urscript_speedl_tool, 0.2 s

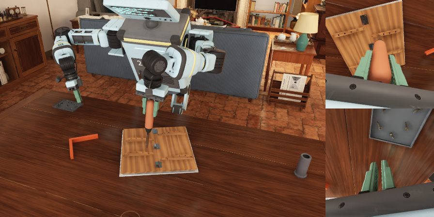R -460 719 1353, 22 96 -16, -3 17 99, 9. L -46 541 923, -9 99 6, -93 -11 34, 32. Base. Camera 784, 0 50 87, 100 -1 0

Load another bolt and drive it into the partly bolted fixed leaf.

speedl(in_tool([0.091, 0.089, -0.035, -0.13, 0.33, 1.59]), a=5) # right
rq_move(233) # right
speedl(in_tool([0.091, -0.132, -0.006, 0.23, 0.08, 0.01]), a=5) # left
rq_move(254) # left
set_base([0.000, 0.000, 0.00])
